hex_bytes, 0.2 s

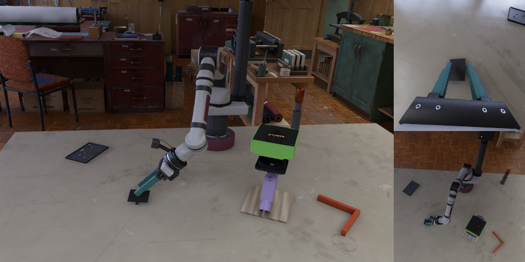R -158 635 983, -71 71 5, 8 0 100, 38. Camera 674, 1 40 92, 100 -3 0

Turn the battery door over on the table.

7CE80583380D8047FA874
